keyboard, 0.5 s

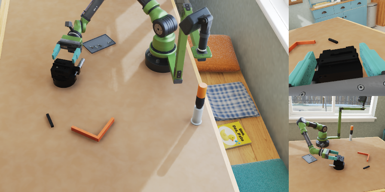R -311 1237 1487, -23 11 -97, -97 0 23, 84. Camera 1354, 3 70 71, 100 -4 0

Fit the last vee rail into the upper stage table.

> a6 r33 s48 i12 q16 j15 z4
